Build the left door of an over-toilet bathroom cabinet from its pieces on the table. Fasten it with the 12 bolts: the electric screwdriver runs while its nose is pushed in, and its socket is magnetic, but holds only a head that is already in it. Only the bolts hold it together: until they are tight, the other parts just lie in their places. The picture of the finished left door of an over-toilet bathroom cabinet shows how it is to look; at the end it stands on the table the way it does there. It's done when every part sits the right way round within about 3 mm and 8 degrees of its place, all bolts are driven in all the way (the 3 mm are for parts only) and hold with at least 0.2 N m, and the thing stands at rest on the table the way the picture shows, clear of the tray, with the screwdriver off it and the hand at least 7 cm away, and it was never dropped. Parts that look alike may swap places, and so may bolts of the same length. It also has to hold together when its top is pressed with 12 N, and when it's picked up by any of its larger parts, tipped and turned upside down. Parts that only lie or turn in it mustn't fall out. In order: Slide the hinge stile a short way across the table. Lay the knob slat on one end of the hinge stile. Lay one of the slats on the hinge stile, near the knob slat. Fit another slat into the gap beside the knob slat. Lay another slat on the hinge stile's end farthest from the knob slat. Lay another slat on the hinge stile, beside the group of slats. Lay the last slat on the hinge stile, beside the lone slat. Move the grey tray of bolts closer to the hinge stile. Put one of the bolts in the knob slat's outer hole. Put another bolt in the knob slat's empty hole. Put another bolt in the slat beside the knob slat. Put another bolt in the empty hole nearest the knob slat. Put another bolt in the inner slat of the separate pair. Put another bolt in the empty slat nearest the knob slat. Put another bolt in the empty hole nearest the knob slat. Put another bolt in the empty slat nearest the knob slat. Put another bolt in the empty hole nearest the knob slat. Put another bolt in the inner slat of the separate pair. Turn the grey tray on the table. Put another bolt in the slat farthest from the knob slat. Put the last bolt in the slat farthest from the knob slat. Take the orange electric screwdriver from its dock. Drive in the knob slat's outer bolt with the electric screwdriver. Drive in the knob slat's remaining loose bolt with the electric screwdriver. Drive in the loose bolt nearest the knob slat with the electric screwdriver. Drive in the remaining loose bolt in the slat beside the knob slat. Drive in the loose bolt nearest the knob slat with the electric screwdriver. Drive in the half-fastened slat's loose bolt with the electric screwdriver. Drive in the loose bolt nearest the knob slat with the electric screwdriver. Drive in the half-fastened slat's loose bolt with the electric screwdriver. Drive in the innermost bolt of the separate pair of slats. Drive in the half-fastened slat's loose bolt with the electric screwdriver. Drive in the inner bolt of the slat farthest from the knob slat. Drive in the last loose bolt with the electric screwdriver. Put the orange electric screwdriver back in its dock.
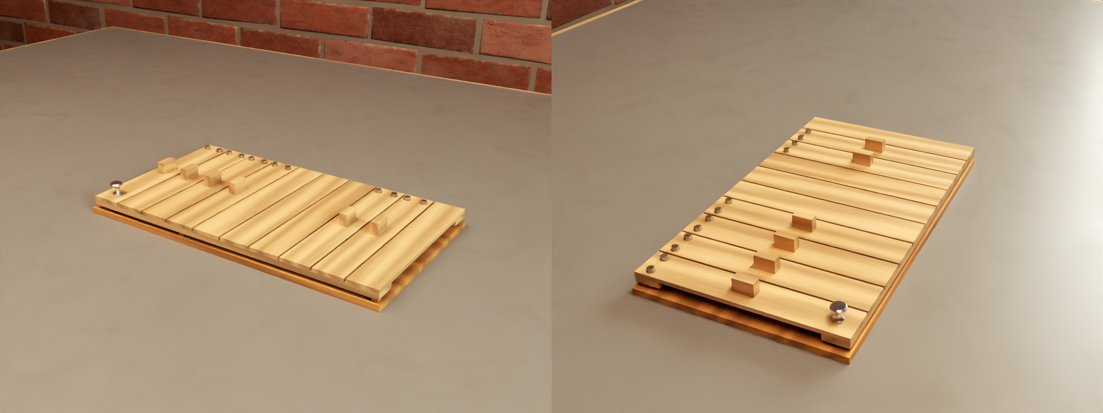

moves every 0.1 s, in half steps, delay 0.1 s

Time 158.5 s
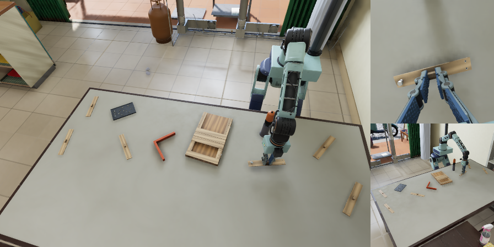C553 R582741374500600500600500502017e604632448

R440478549502510500500
R430488559502512500500
R426496569500512498500
R427498574500512500500
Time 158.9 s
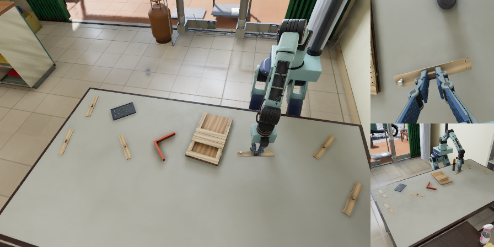C553 R569737386500600500600500495017e600626455

R433498581500512500500
R442498585502512500500
R444500593502514500500
R446502595500514500500
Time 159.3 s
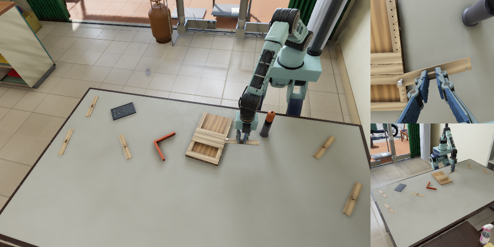C553 R553737407500600500599500484017e593619468

R448502596502512500500
R451498598502512500500
R452498595500514500500
R456496594500514500500
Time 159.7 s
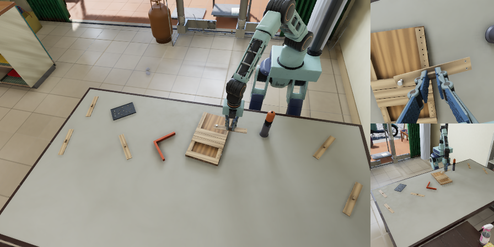C553 R544737426500600500597500476017e590615476

R457502590502512500500
R460510585502510500500
R466516574502508501500
R475518559500508502500
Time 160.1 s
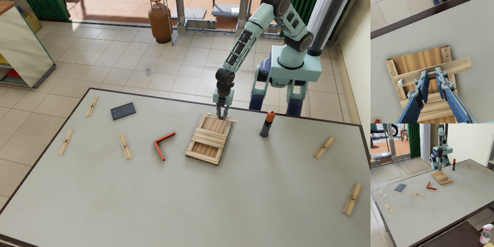C553 R534739447500600500594500467017e586612487

R482522539
R487526524500502500500
R494524510
R499520502
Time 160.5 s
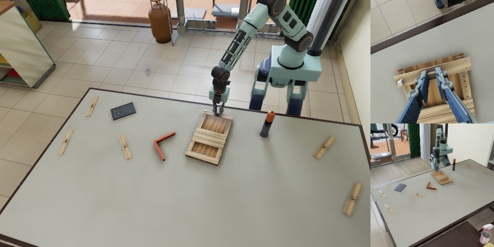C553 R531743453500600500593500464017e584613489

R500514500
R502510500
hold
hold
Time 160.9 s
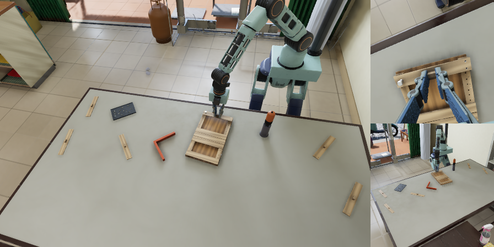C553 R531746453500600500593500464017e582615488

hold
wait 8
R498500499500502500500
hold
R498502500
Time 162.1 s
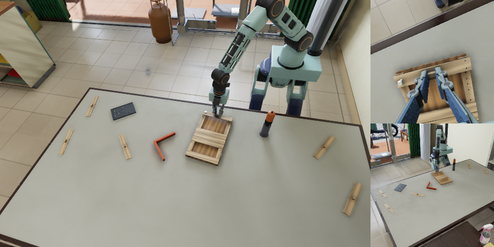C553 R531746453500600500593500463017e582615488

R500504500
R498508500
R500510500
R500506500
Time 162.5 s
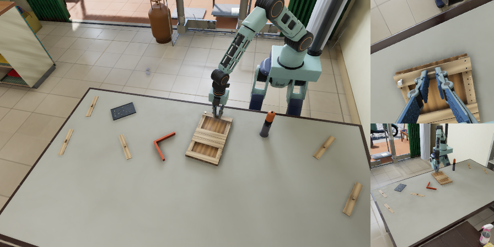C553 R531748453500600500593500463017e581616488

hold
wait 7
R500500500500500500515
R500500500500500500513
hold
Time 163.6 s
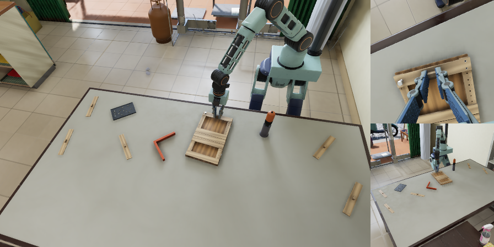C553 R531748453500600500593500464022e581616488

R498502500
hold
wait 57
R500500500
R500494500
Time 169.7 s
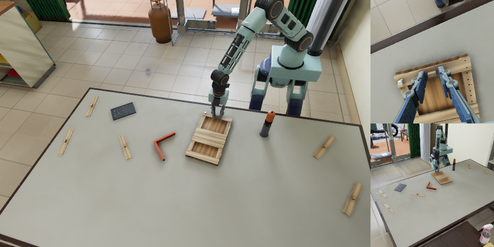C553 R531748453500600500593500464030e581616488

R502484500
R502472500500502500500
R505458497500504500500
R515442492500508500500
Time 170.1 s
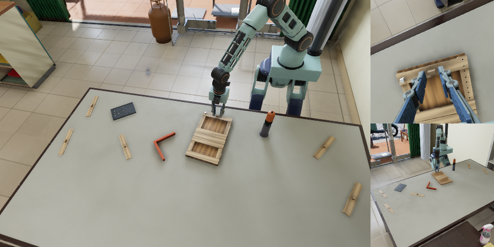C553 R531743453500600500593500463030e583614489

R525432486500514500500
R537424483500520500500
R548418478500526500504
R556414477500532500500e561456515
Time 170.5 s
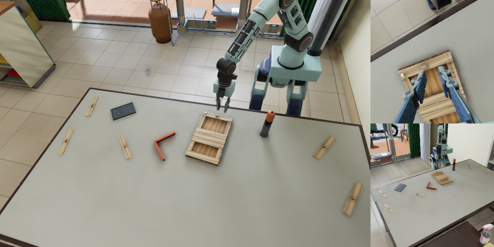C553 R538728449499600500587501451030e592606490

R562416475501534498500
R562418475501534498500
R567422472500536498500
R571430469500536498500
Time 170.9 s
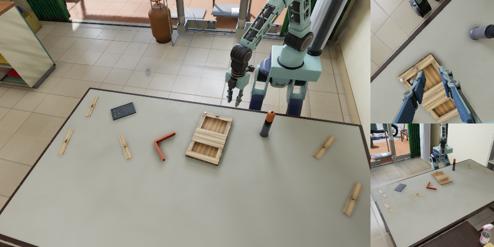C553 R553707443499600500569500428034e610595495

R576442466501536498500
R582454464501536498500
R588468463500536498500
R595482459500536498500
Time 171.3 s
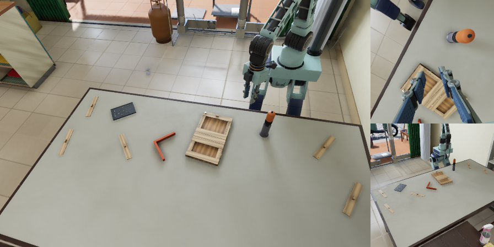C553 R572696435499600500547500412034e622590497

R597496457500536500500
R599500458500536500500
R602500460500536498500
R603498458500536498500
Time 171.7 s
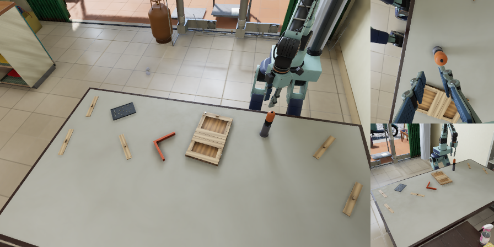C553 R591696427499600500524501403034e627589498

R599500458500534498500
R600502460500536498500
R594508464500536498500
R594516462500536498500
